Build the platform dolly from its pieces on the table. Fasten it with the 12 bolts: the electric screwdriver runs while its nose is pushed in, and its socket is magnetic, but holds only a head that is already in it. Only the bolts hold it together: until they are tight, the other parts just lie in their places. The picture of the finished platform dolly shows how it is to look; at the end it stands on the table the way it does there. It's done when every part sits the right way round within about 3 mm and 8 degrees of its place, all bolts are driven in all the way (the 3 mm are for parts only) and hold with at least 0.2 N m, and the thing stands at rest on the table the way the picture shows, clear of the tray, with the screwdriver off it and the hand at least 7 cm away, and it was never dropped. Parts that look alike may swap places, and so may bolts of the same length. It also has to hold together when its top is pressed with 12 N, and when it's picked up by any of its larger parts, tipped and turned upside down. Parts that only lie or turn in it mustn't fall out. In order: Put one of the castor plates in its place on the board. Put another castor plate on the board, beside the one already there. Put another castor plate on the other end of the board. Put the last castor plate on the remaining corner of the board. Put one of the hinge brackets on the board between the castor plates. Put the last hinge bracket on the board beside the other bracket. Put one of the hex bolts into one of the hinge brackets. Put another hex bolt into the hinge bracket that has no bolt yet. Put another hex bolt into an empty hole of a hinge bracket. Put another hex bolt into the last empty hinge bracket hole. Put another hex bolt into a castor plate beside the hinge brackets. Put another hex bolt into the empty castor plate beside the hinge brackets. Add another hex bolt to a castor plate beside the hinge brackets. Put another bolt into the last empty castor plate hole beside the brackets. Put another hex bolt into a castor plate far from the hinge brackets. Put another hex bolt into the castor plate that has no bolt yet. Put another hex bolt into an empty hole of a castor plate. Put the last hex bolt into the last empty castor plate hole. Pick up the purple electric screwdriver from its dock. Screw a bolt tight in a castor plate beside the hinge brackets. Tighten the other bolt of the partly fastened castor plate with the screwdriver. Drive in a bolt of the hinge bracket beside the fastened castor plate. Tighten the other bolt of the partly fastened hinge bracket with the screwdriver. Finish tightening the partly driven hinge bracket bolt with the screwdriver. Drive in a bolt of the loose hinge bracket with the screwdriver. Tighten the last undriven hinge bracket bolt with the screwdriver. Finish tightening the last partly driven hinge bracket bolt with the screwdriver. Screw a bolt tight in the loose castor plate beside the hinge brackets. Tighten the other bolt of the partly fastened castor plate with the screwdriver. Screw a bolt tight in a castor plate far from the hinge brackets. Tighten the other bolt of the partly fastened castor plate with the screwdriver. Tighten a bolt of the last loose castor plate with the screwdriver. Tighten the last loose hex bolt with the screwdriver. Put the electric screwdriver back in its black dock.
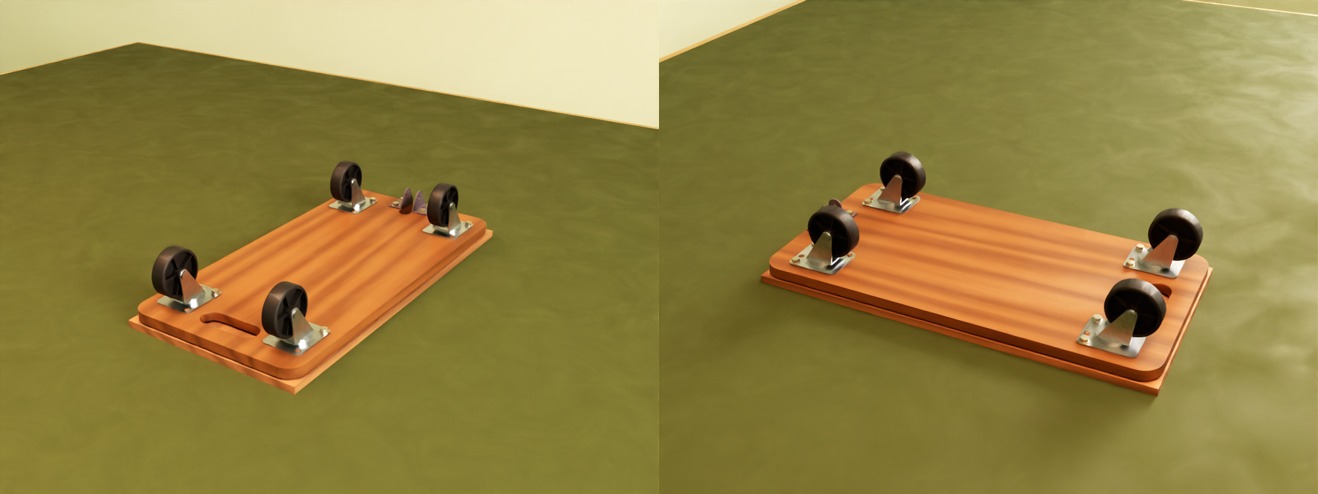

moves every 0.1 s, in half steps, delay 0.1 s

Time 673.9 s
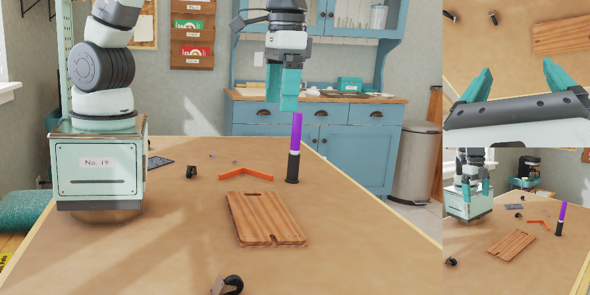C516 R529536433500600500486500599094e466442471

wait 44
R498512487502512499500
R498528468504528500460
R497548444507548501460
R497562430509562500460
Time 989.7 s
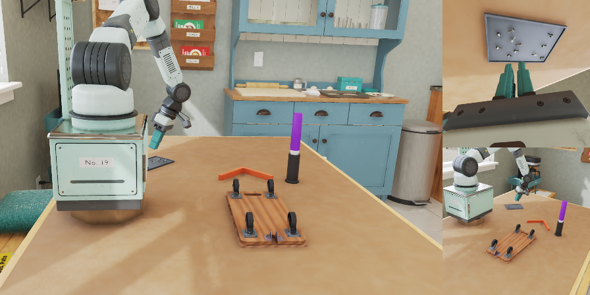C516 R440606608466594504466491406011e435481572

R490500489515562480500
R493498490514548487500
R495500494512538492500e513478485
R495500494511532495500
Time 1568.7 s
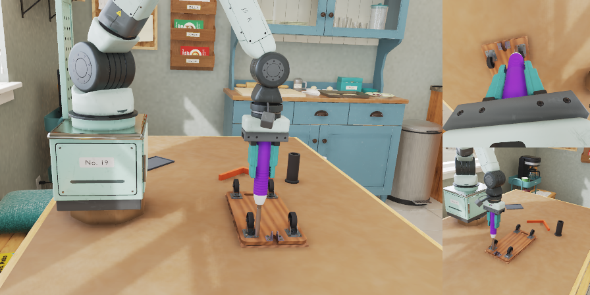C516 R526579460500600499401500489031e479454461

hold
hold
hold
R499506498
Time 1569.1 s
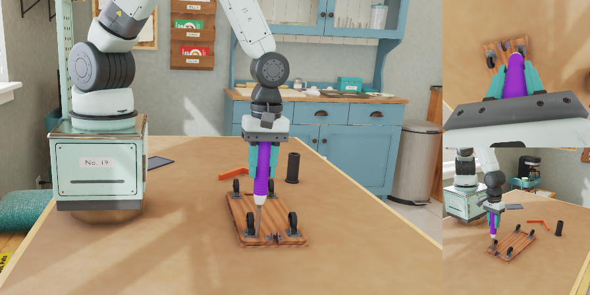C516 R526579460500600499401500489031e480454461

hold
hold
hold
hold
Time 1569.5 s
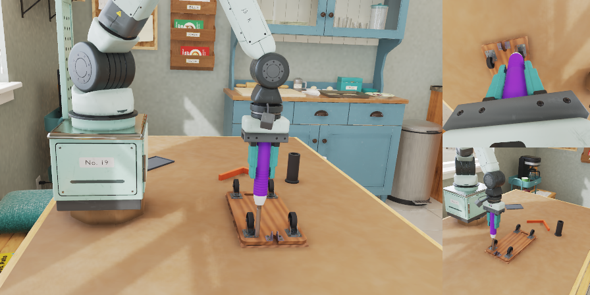C516 R526580460500600499401500489031e480454460

R500504500
hold
hold
hold
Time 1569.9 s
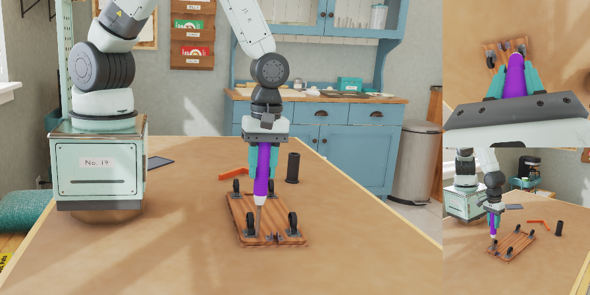C516 R526580460500600499401500489031e480454460

hold
R500506500
hold
hold
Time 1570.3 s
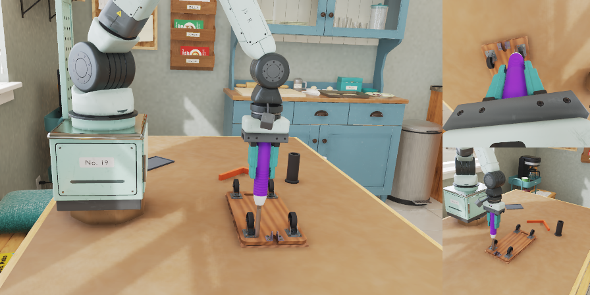C516 R526580460500600499401500489031e480454461

hold
hold
hold
hold
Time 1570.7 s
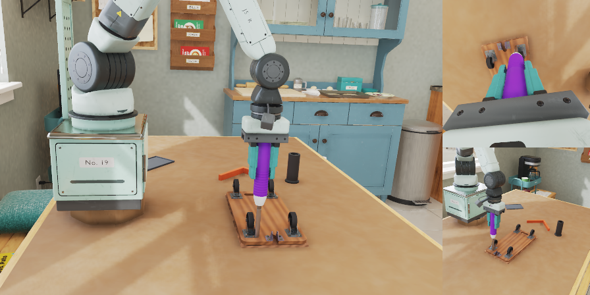C516 R526580460500600499401500489031e480454461

hold
hold
hold
hold
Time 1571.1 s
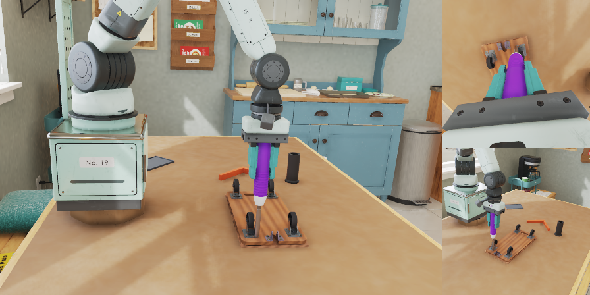C516 R526580460500600499401500489031e480454461

hold
hold
hold
hold
hold
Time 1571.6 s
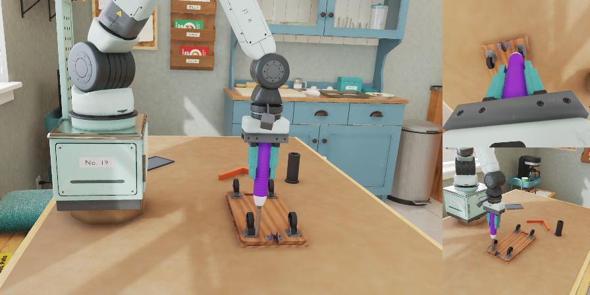C516 R526580460500600499401500489031e480454461

hold
hold
hold
hold
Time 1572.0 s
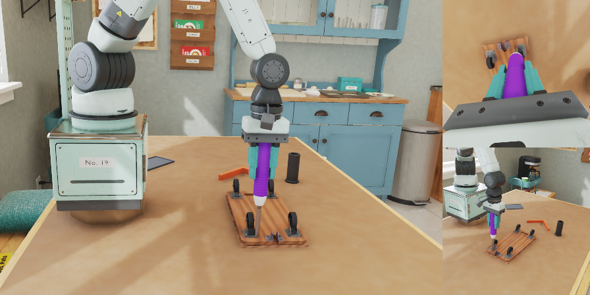C516 R526580460500600499401500489031e480454461

hold
hold
hold
hold
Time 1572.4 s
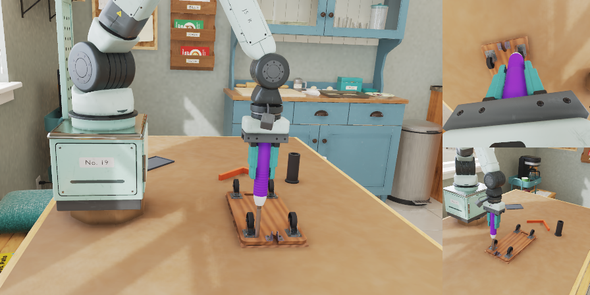C516 R526580460500600499401500489031e480454461

hold
hold
hold
R497504499
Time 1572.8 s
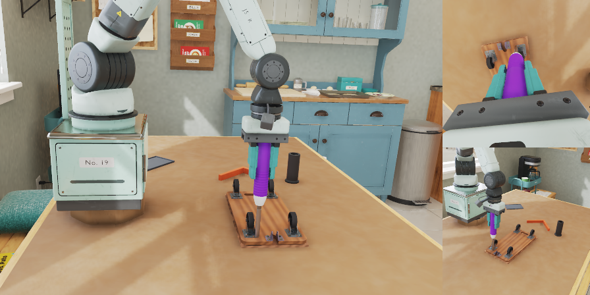C516 R526580460500600499401500489031e480454461

R487502495505500491500
R475500490507500483500
R470500488507500479500
R470502488507500479500
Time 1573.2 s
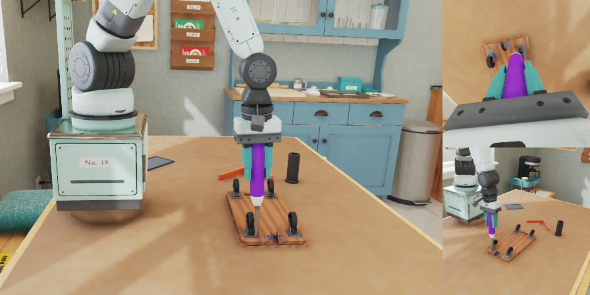C516 R521580458513599504401513489031e473451457

R472504487508500480500
R474506488507500483500
R475506490506500484500
R476506492506500484500
